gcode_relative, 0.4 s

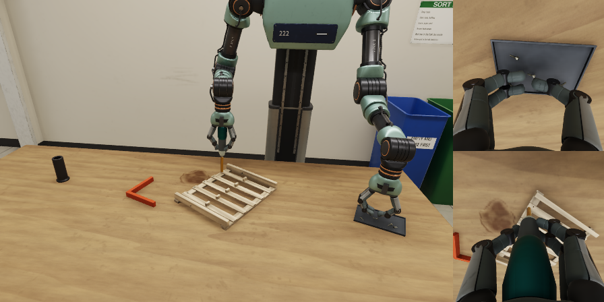R 276 -285 131, 2 -1 -100, -4 100 -1, 21, tips 0 -20 145, 12 20 146, -12 16 146. L 490 249 20, 2 -5 -100, 38 92 -4, 9, tips 0 13 130, 12 -13 131, -12 -13 130. Base. Camera 1306 -138 605, -90 -11 -43, -13 99 1

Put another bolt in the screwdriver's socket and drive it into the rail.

T1 G91 G1 X0.0 Y0.0 Z0.0 A0.0 B0.0 C0.0 S6.2
T2 G91 G1 X0.0 Y-1.8 Z-0.5 A-0.9 B-0.8 C-19.5 S8.8
